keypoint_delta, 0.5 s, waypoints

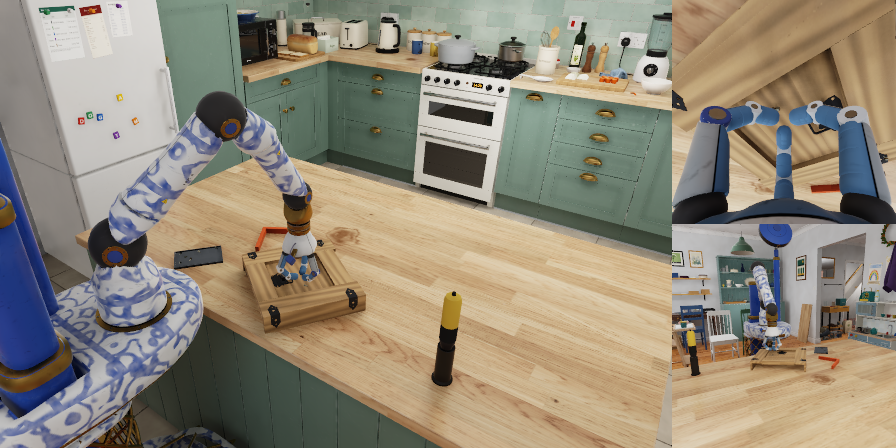R -97 792 1111, 0 100 0, -76 0 65, 14, tips 0 -15 132, 13 8 132, -13 8 133. Base. Camera 868, 0 49 87, 100 0 0

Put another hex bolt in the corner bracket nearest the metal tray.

R513501502485499483517500513t500500500i500500500m500500500
